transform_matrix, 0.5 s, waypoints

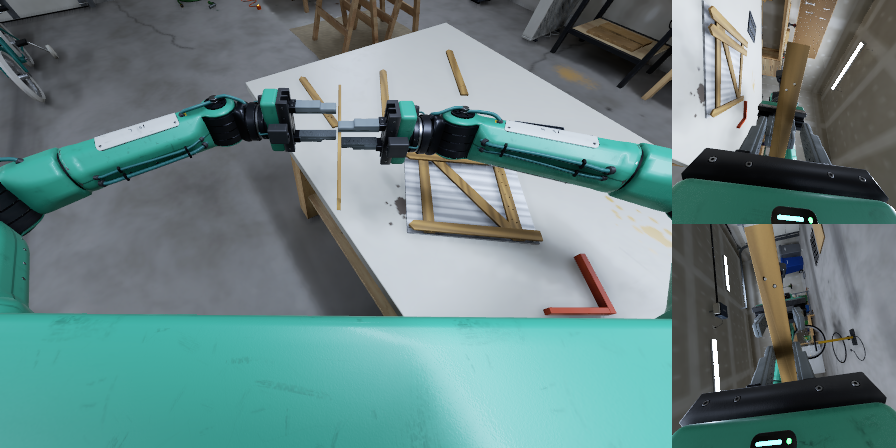R 523 -11 231, 0 100 -1, 0 -1 -100, 26. L 557 16 232, 0 -100 0, 0 0 100, 50. Base. Camera 124 1 567, 52 0 -86, 1 -100 0
right matrix: 1.000 0.000 -0.004 0.523 0.004 -0.006 1.000 -0.011 0.000 -1.000 -0.006 0.231; gripper: 0.026
left matrix: 1.000 -0.002 0.001 0.557 0.001 0.002 -1.000 0.016 0.002 1.000 0.002 0.232; gripper: 0.050
base: 0.000 0.000 0.000

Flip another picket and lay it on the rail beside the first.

right matrix: 1.000 -0.002 -0.002 0.523 0.002 -0.006 1.000 -0.009 -0.002 -1.000 -0.006 0.230; gripper: 0.020
left matrix: 1.000 -0.006 0.005 0.557 0.005 -0.012 -1.000 0.008 0.006 1.000 -0.012 0.231; gripper: 0.042
base: 0.000 0.000 0.001
